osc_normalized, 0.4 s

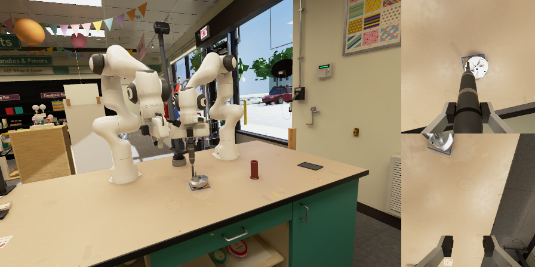R 521 -229 1050, 0 4 -100, 99 12 0, 42. L 348 -28 984, 0 -1 -100, 34 94 -1, 32. Camera 1318 -375 1227, -91 38 -18, 40 91 -7

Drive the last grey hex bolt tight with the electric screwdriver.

[0.000, 0.000, 0.000, 0.000, 0.000, 0.000, -0.04, -0.006, 0.003, 0.072, 0.000, 0.000, 0.000, 0.47]
